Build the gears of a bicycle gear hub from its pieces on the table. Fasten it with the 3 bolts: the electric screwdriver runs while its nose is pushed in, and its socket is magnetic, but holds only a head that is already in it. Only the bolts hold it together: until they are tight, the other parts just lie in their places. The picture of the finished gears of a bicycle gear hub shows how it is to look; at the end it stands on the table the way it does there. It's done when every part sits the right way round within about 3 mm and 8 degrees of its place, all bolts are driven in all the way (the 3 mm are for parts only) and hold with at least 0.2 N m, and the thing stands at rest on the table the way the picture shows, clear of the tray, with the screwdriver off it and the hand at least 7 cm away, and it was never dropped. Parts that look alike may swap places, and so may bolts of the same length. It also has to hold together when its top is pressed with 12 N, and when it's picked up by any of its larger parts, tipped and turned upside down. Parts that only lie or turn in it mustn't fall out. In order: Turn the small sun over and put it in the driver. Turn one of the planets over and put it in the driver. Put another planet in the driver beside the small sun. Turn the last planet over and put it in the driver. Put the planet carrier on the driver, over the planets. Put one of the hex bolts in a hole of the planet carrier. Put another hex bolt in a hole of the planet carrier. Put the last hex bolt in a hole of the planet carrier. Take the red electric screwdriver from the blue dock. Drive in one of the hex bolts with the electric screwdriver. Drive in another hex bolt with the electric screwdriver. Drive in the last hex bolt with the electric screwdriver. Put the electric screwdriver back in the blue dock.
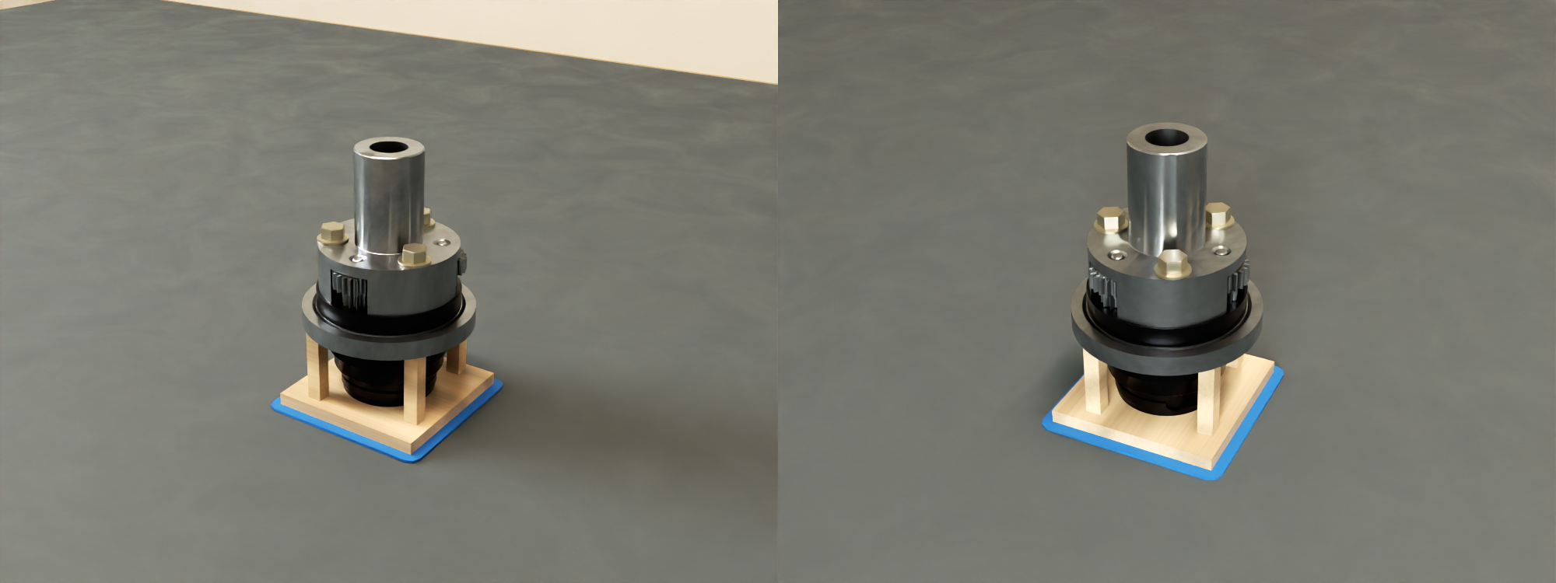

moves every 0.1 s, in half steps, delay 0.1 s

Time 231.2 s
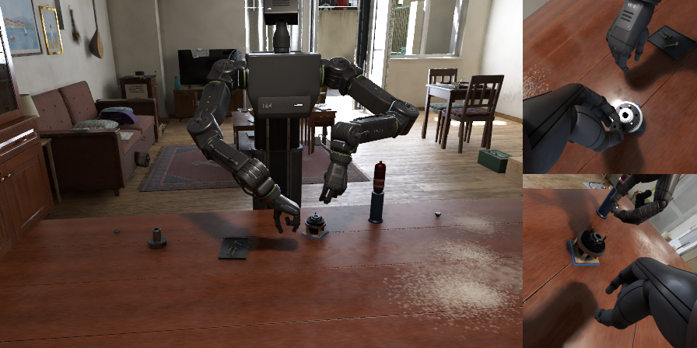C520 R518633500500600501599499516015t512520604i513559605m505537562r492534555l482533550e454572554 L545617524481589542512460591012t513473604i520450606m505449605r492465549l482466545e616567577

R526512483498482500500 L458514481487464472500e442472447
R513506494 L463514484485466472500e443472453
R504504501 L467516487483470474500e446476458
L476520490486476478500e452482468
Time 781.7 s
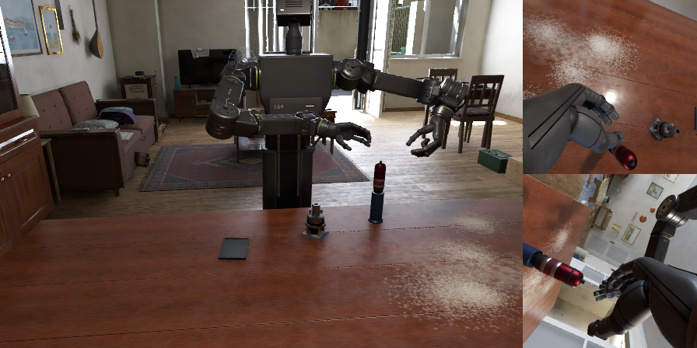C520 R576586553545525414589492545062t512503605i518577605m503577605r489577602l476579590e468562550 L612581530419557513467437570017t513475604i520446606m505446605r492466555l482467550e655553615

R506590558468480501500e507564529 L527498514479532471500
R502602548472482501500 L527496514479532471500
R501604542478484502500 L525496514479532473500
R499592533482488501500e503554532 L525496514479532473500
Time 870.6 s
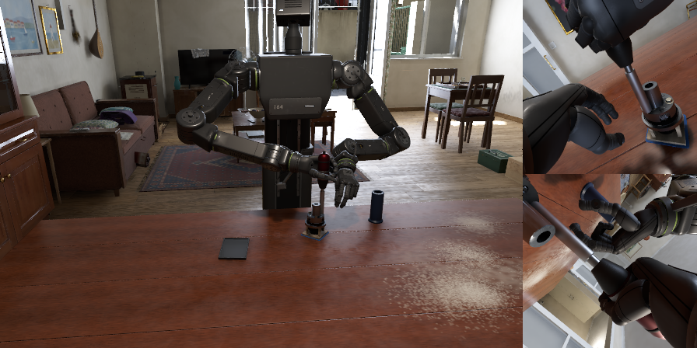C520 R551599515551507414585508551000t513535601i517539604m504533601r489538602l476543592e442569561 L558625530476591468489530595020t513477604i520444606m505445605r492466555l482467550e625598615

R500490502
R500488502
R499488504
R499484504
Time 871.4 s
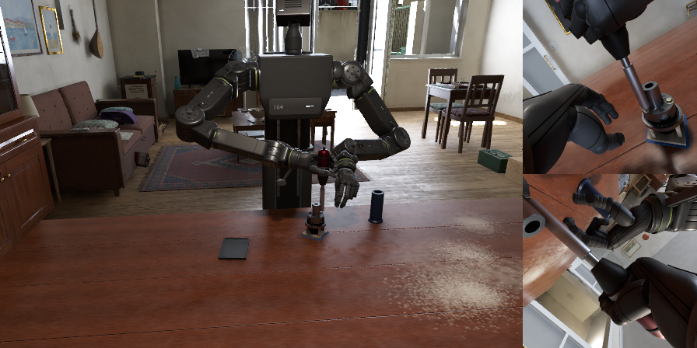C520 R551596515551505414585508551000t514534601i517539604m504533601r489538602l476543592e441567561 L558625530476591468489530595020t513477604i520444606m505445605r492466555l482467550e625598615

R500486502
hold
R500492502
hold
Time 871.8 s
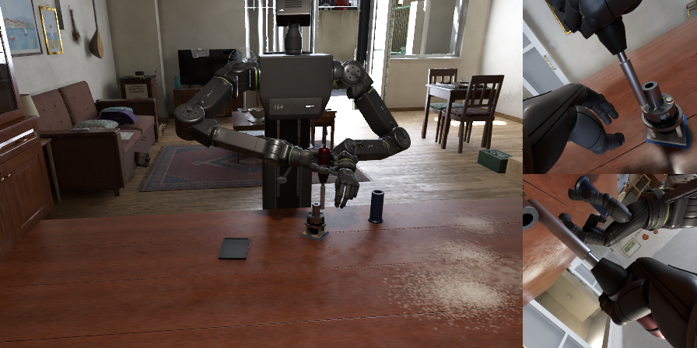C520 R551594515551505414585508551000t514534601i517539604m504533601r489538602l476543592e441565560 L558625530476591468489530595020t513477604i520444606m505445605r492466555l482467550e625598615

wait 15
Rl500498499
hold
Rl500499500
hold
hold
hold
Rl501498499
hold
hold
Rl499500500
hold
hold
Rl501500500
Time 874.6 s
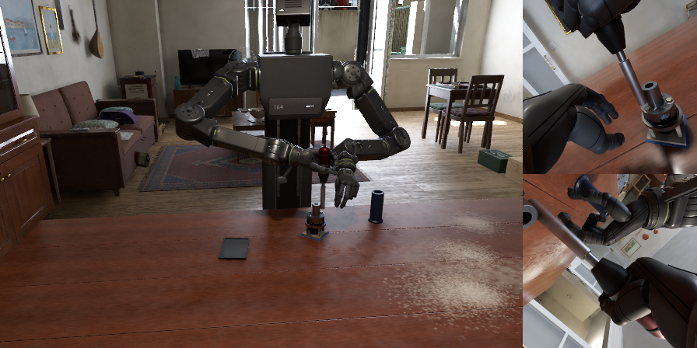C520 R552594515551505414585508551000t514534601i517539604m504533601r489538602l476542592e441565560 L558625530476591468489530595020t513477604i520444606m505445605r492466555l482467550e625598615

hold
hold
Rl500499500
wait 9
Ri497474482
hold
hold
hold
hold
hold
hold
hold
hold
Ri497474482
hold
hold
hold
hold
hold
Rl500498499
hold
Rl500499500
hold
hold
hold
Rl501498499
hold
hold
Rl499500500
hold
hold
Rl501499500
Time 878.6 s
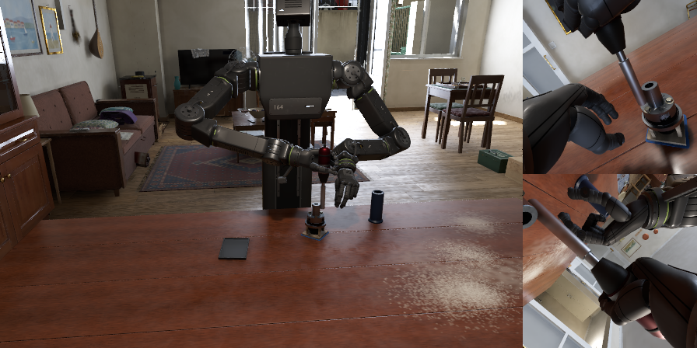C520 R552594515551505414585508551000t513534601i517539604m504533601r489538602l477541592e441565560 L558625530476591468489530595020t513477604i520444606m505445605r492466555l482467550e625598615

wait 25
Rl501498499
hold
hold
Rl499500500
hold
hold
Rl501499500
hold
hold
hold
L500498502
R500492502 L509494503
R500486502 L519490505502502498500
R503472504 L542482507505506495500
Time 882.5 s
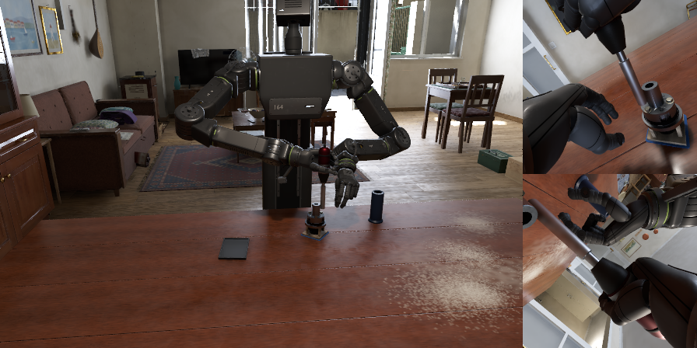C520 R552594515551505414585508551000t513534601i517539604m504533601r489538602l476542592e441565559 L559625530476592468489530595020t513477604i520444606m505445605r492466555l482467550e626598615

R507458505 L564474507507508493500
R520448511 L587466510509510490500
R536448518e529442467 L603462511510512488500e590404507
R555456527502498500500e549448463 L611460518512514486500
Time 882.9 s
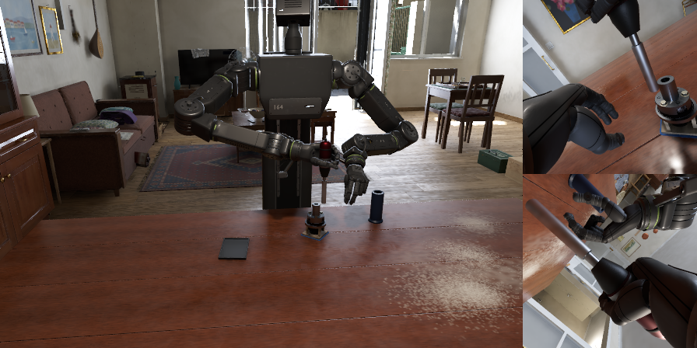C520 R553589515551505414585508551000t513534601i517539604m504533601r489538602l476542592e442560557 L568622530478593471493528596020t513477604i520444606m505445605r492466555l482467550e633591616

R573468534502496500500 L613458521514514485500
R590484540e585474461 L613458519514516485500
R599494544500494500500 L612458515514516487500
R603498547500494502500e604490470 L614458513514516487500
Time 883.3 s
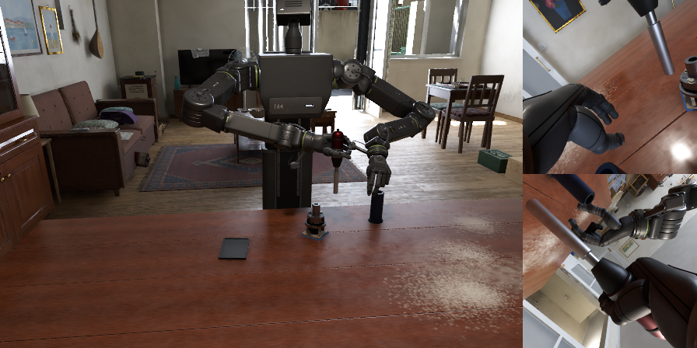C520 R564583520552505415585507553000t513534601i517539604m504533601r489538602l476542592e451553551 L586616533483596480503521598020t513477604i520444606m505445605r492466555l482467550e648573619

R606496549500494502500 L614458515514514487500
R606494551500494500500e609490484 L614458517512514486500
R604496551500494500500 L617458519512514486500
R597500546500494500500 L619458518512514486500
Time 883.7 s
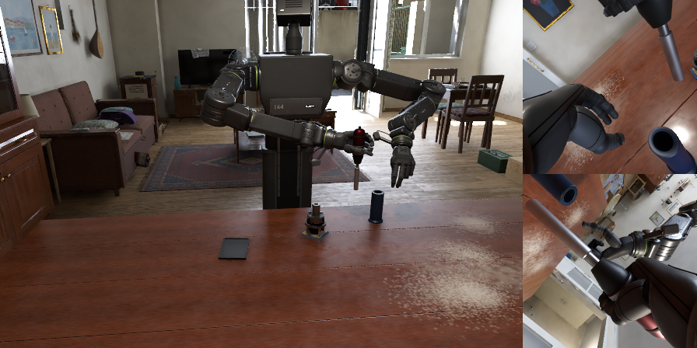C520 R583583528555505417583507555000t513534601i517539604m504533601r489538602l476542592e472552547 L607609536490599489514512598020t513477604i520444606m505445605r492466555l482467550e657548625

R586506542 L620458516514514485500
R569514535502496500500 L612460515512514488500
R549520528502496500500e554518509 L598464514510512490500
R528520520 L573470512509510492500
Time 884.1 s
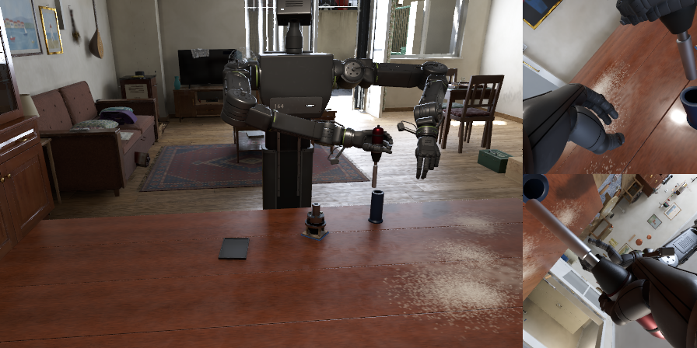C520 R596584534557505418582508557000t513534601i517539604m504533601r489538602l476542592e482553547 L624604538496600496521505598020t513477604i520444606m505445605r492466555l482467550e658538629

R513518514 L550476510505506493500
R503512508 L527484506503504495500
hold
L503496504
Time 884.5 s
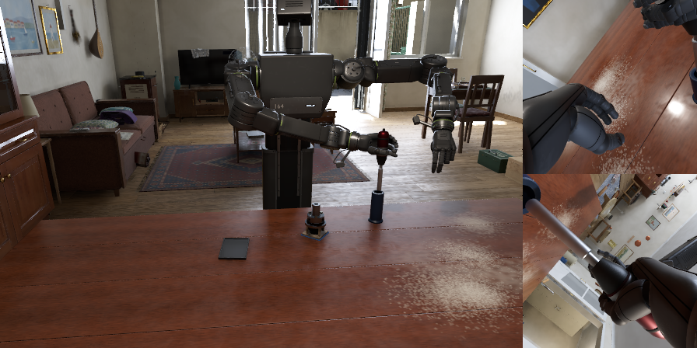C520 R600587536558505419581507558000t513534601i517539604m504533601r489538602l476542592e486556548 L635600540500600499526501597020t513477604i520444606m505445605r492466555l482467550e658533631

hold
R496498503
hold
hold
hold
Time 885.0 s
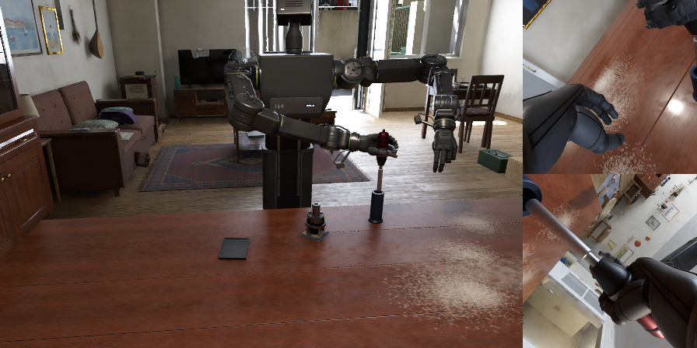C520 R600588536558505419581507558000t513534601i517539604m504533601r489538602l476542592e486556548 L636600540500600500526500596020t513477604i520444606m505445605r492466555l482467550e658532632

R498498502
R498500500
R498502500
R496508501
R496512503
R496514501
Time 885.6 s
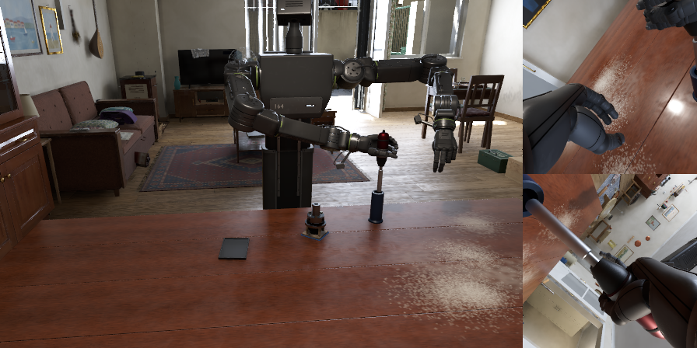C520 R600589536558505419581507558000t513534601i517539604m504533601r489538602l476542592e486557549 L636600540500600500526500596020t513477604i520444606m505445605r492466555l482467550e658532632

R496512501
R496510501
hold
hold
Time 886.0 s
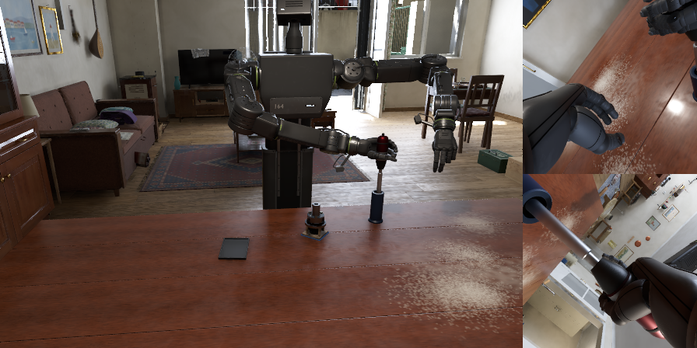C520 R600591536558505419581507558000t513534601i517539604m504533601r489538602l476542592e486559549 L635600540500600500526500596020t513477604i520444606m505445605r492466555l482467550e658532632

hold
R498498502
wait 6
R498504502
R498512502
